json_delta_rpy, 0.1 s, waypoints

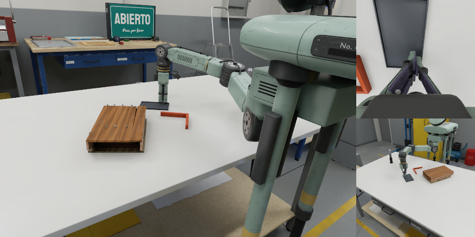R 873 -36 31, 0 0 -100, 85 -53 0, 0. Base. Camera -174 598 460, 75 -53 -40, -56 -83 5

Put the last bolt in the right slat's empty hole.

{"arm": {"position": {"x": 0.0, "y": 0.1, "z": -4.8}, "rotation": {"roll": -0.1, "pitch": -0.2, "yaw": 0.2}}, "base": {"forward": 0.0, "left": 0.2, "turn_left": 0.0}}
